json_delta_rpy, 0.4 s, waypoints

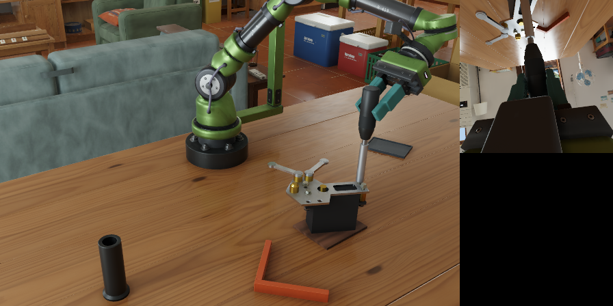R 438 83 267, 0 -79 -61, 100 0 0, 33. Camera 1062 -653 647, -74 49 -46, 55 84 0

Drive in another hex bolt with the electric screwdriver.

{"arm": {"position": {"x": 0.2, "y": 0.0, "z": -4.8}, "rotation": {"roll": 0.1, "pitch": 0.1, "yaw": -0.1}, "grip": 0.25}}
